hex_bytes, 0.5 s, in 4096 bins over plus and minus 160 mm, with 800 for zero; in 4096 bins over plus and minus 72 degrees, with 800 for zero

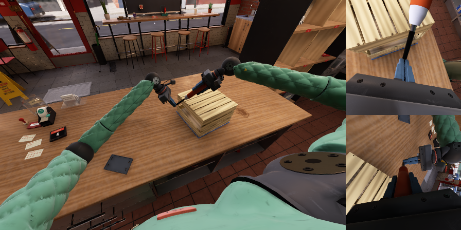R 136 424 596, -70 71 3, -71 -71 5, 30. L 8 537 603, 57 82 -4, -7 0 -100, 1. Base. Head -21 46. Camera 1522, 0 73 69, 100 0 0

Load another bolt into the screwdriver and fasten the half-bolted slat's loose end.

800800800800800800CE18057E77FE800800800FF1800800800800800
